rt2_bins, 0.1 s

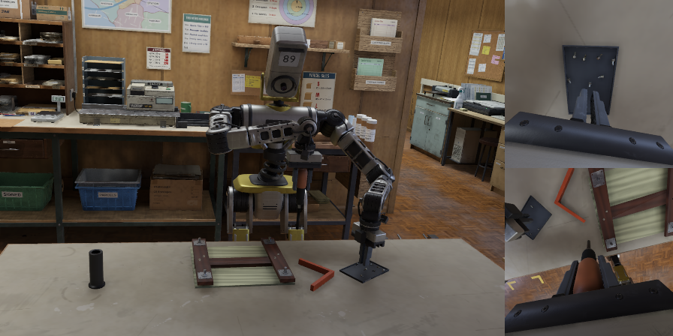R 380 32 1017, 0 0 -100, 0 -100 0, 34. L 504 240 801, 0 -1 -100, 93 35 0, 8. Base. Camera 1874 -374 1515, -95 15 -28, 14 99 6

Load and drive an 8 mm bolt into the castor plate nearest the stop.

0 128 128 128 128 128 128 198 128 128 128 128 128 128 234 128 128 128
